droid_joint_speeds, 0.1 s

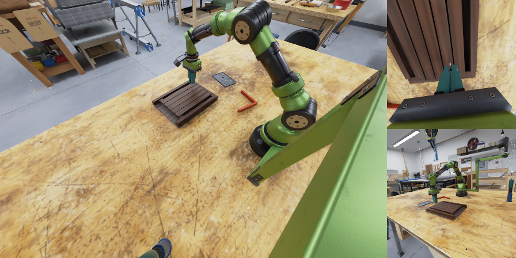R joints -14 45 -23 75 -3 75 55, 517 -3 80, 0 0 -100, 100 6 0, 6. Camera 32 450 536, 41 -40 -82, -69 -72 0

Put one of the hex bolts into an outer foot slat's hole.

[-0.42, 0.05, -0.01, -0.09, 0.08, -0.04, 0.59, 0.96]
